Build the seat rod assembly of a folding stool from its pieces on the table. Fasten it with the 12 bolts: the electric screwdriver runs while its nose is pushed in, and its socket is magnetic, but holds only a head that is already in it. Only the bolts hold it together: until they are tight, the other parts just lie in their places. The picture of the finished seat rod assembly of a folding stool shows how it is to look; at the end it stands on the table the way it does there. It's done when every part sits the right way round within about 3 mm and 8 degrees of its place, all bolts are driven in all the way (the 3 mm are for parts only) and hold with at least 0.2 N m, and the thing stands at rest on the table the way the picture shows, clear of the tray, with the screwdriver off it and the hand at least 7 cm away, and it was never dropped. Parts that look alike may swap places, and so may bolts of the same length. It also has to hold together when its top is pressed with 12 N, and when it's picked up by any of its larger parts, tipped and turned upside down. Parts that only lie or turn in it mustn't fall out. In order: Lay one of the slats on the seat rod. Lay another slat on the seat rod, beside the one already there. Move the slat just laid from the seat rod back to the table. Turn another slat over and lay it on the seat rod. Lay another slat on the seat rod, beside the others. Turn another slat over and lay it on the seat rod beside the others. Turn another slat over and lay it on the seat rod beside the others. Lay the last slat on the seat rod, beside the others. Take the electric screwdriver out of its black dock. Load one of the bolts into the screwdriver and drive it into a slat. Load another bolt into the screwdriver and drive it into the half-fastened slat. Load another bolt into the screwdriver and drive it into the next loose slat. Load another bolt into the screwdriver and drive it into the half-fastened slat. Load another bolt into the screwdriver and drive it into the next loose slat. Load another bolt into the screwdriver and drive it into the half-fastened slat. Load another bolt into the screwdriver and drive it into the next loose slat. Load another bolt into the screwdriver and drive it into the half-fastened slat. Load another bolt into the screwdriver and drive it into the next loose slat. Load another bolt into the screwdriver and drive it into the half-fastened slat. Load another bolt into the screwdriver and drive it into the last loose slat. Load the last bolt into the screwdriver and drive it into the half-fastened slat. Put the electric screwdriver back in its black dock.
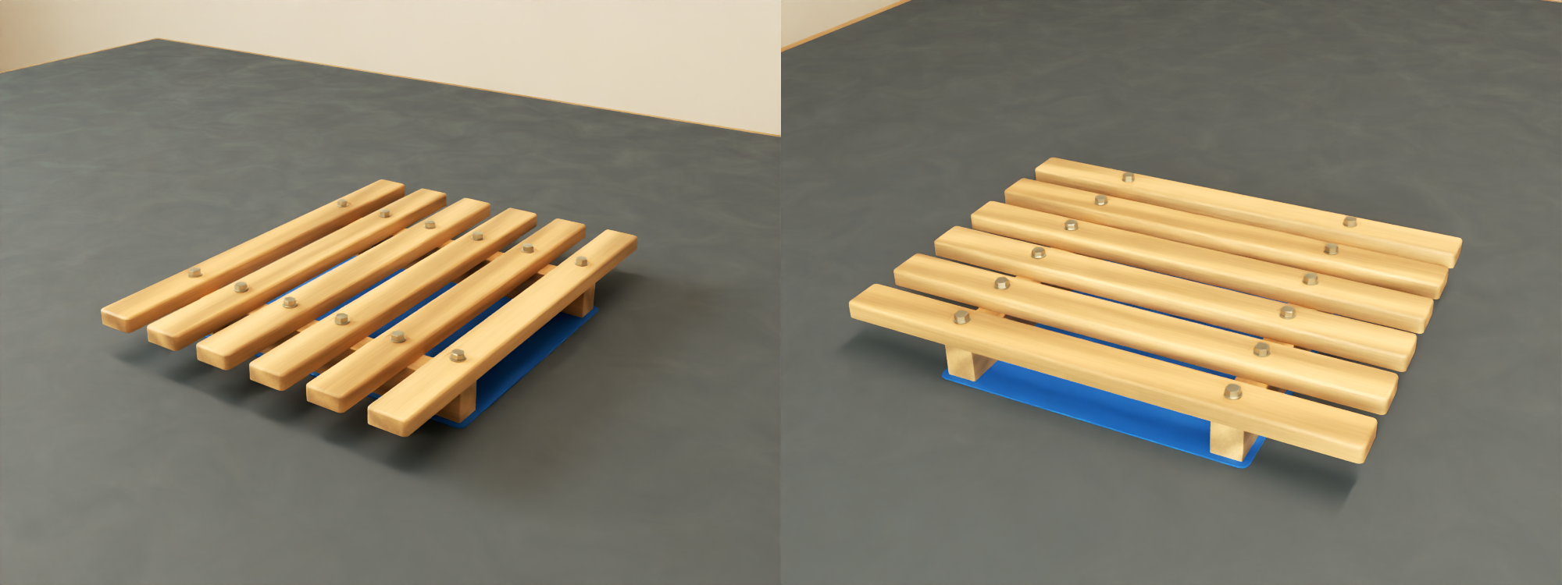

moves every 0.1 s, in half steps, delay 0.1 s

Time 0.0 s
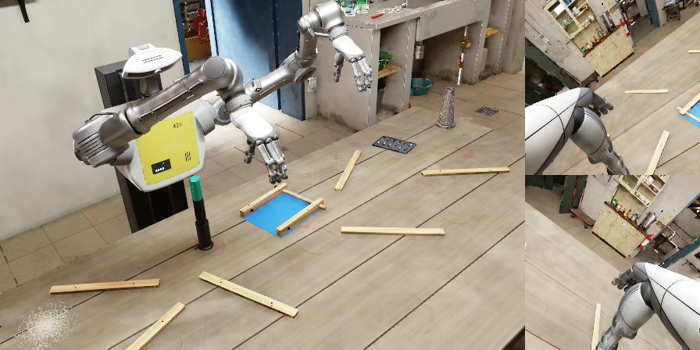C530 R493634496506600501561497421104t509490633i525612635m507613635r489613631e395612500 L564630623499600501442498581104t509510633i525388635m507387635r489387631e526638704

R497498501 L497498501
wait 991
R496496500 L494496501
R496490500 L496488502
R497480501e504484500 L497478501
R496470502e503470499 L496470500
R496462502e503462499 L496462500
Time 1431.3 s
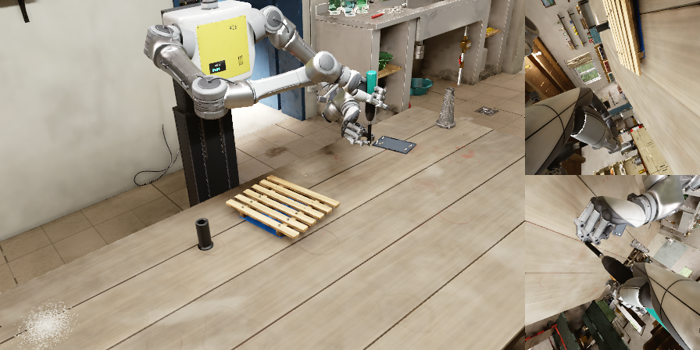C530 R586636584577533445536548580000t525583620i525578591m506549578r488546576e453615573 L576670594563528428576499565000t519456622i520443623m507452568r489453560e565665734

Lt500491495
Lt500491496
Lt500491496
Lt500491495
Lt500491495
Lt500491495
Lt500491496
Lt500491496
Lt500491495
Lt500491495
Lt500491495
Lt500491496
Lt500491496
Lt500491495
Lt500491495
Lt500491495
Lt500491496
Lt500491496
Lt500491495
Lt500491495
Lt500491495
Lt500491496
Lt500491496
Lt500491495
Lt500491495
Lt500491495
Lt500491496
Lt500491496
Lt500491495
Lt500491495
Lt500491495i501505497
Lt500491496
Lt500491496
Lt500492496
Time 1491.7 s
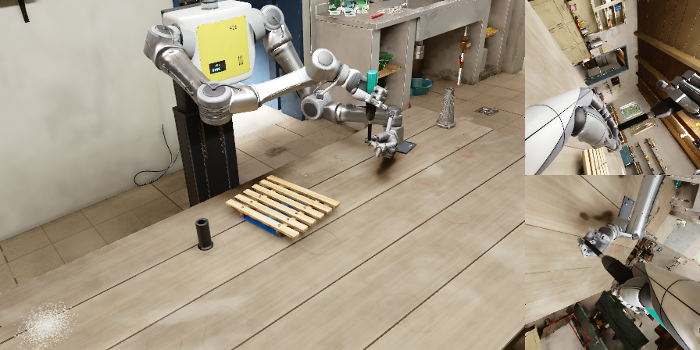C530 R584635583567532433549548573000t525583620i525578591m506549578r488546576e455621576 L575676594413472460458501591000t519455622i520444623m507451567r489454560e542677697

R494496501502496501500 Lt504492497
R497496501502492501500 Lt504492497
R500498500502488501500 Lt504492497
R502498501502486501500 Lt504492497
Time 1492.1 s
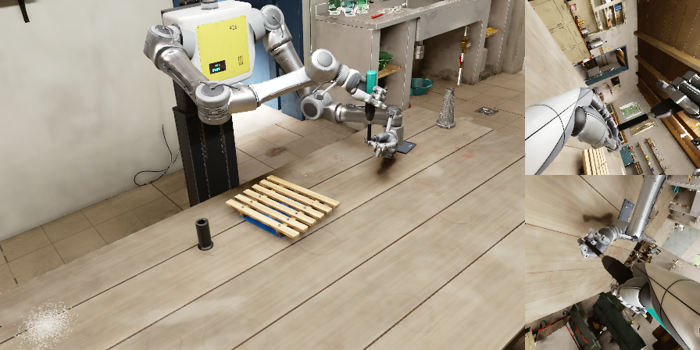C530 R584635583570532436546548575000t525583620i525578591m506549578r488546576e455621575 L575676594413472460458501591000t519455622i520444623m507451567r489454560e542677697

R502498504502486501500 Lt504492497
R501496503 Lt504492497
R496496500502506501500 Lt504492497
R489496498502518501500 Lt504492497
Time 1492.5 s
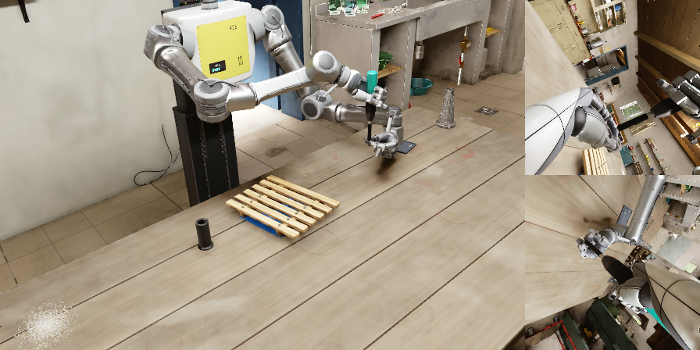C530 R585636583574532441541548578000t525583620i525578591m506549578r488546576e454618574 L575676594413472460458501591000t519455622i520444623m507451567r489454560e542677697

R485496497500524500500 Lt504492497
R485496497500526500500 Lt504493497
R487496499500526500500 Lt504493497
R489498498500518500500 Lt504493497
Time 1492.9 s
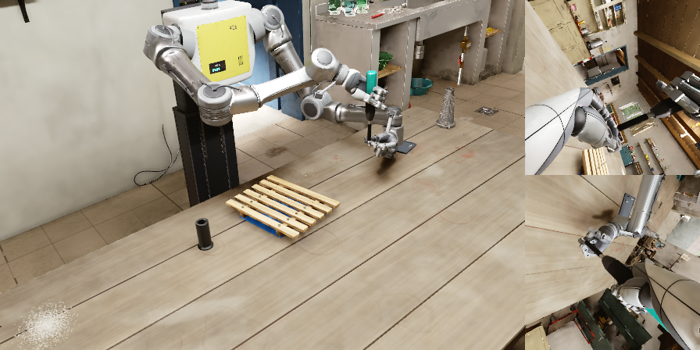C530 R583636582564532431552548571000t525583620i525578591m506549578r488546576e456622577 L575676594413472460458501591000t519455622i520444623m507451567r489454560e542677697

R496498502502500501500 Lt504493497
R499496502502490501500 Lt504493497
L496496500t504492497
Lt504492497
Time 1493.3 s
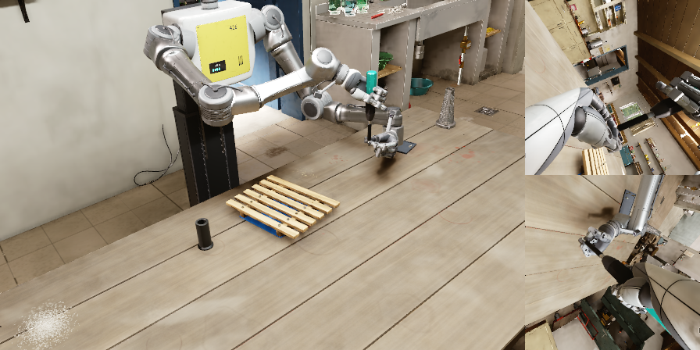C530 R583636581562532429555548569000t525583620i525578591m506549578r488546576e456623577 L575676594413472460458501591000t519455622i520444623m507451567r489454560e542677697

Lt504492497
Lt504493497
Lt504493497
Lt504493497
Lt504492497
Lt504492497
Lt504493497
Lt504493497
Lt504493497
Lt504493497
Lt504493497
Lt504493497
Lt504493497
Lt504493497
Lt504493497
Lt504493497
Lt504492497
Lt504492497
Lt504493497
Lt504493497
Lt504493497
Lt504493497
Lt504493497
Lt504493497
Lt504493497
Lt504493497
Lt504493497
Lt504493497
Lt504493497
Lt504493497
Lt504493497
Lt504493497
Lt504493497
Lt504493497
Lt504493497
Lt504493497
Lt504493497
Lt504493497
Lt504493497
Lt504493497
Lt504493497
Lt504493497
Lt504493497
Lt504493497
Lt504493497
Lt504493497
Lt504493497
Lt504493497
Lt504493497
Lt504493497
Lt504493497
Lt504493497
Lt504493497
Lt504493497
Lt504493497
Lt504493497
Lt504493497
Lt504493497
Lt504493497
Lt504493497
Lt504493497
Lt504493497
Lt504493497
Lt504493497
Lt504493497
Lt504493497
Lt504493497
Lt504493497
Lt504493497
Lt504493497
Lt504493497
Lt504493497
Lt504493497
Lt504493497
Lt504493497
Lt504493497
Lt504493497
Lt503493498
Lt503493498
Lt503493497
Lt503493497
Lt503493497
Lt503493498
Lt503493498
Lt503493498
Lt503493497
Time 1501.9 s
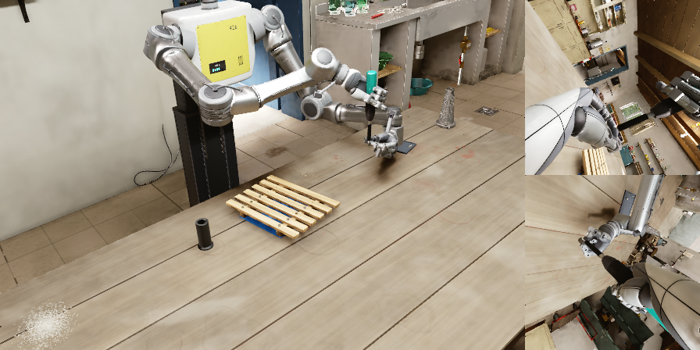C530 R583635582562532429554548569000t525583620i525578591m506549578r488546576e456623577 L575676594413472460458501591000t519455622i520444623m507451567r489454560e542677697

Lt503493497
Lt503493498
Lt503493498
Lt503493498
Lt503495498i502507495
Lt502498499i501504498m500501502r500500501
Lt502498499m500501504r500501503
Lt501497498i500505497
Lt502495498i501506497
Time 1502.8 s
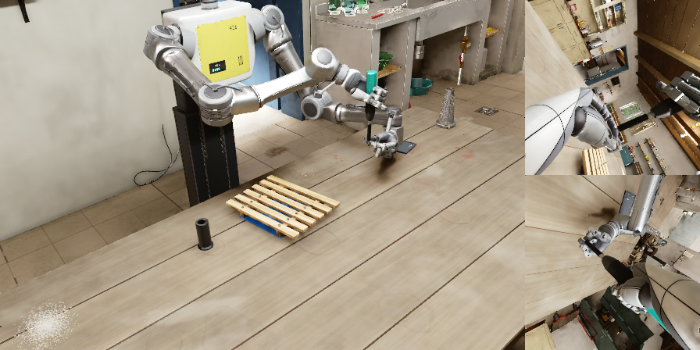C530 R583636582562532429554548569000t525583620i525578591m506549578r488546576e456623577 L575676594413472460458501591000t519456622i520444623m507452569r489454561e542677697

Lt502494498i501507496
Lt502493498m499500500
Lt502492497i501508495m500500499r500499499
Lt502492497m500500498
Lt502492497i502509495r500499498
Lt502491497m500499498
Lt502492497
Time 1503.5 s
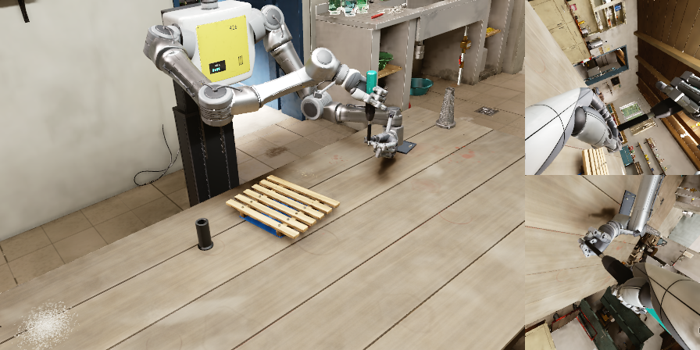C530 R583636582562532429554548569000t525583620i525578591m506549578r488546576e456623577 L575676594413472460458501591000t519456622i520444623m507452569r489454562e542677697

L497498501t501496499i501504498
L497500501t500500499i500501500m500501501r500500501
Li499500500
L497502501i500501500
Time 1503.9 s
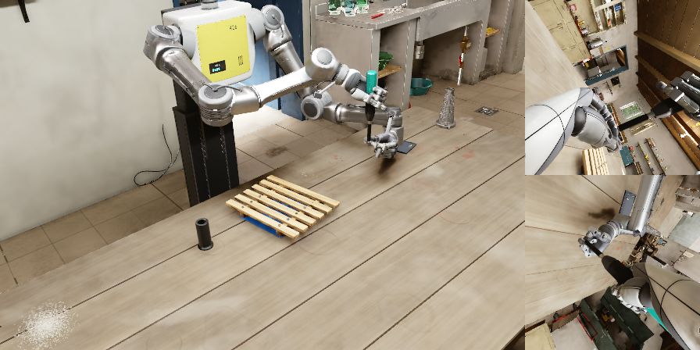C530 R583636582562532429554548569000t525583620i525578591m506549578r488546576e456623577 L575676594413472460458501591000t519456622i520444624m507452569r489454562e542677697

L499502502i499500500
L501500503t500501500i500499499
L501500503t499504500i499495499
Lt499508500i499491499m500500502r500501503
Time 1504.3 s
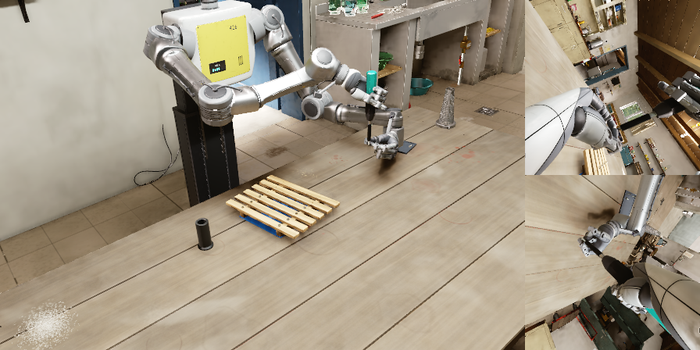C530 R583635582562532429554548569000t525583620i525578591m506549578r488546576e456623577 L575677594413472460458501591000t518457622i520443623m507452570r489454562e542676697

Li499492501m500500504r500501505
L496496502r500501506
Lm499500507r500501505
Lm499500506r500502504
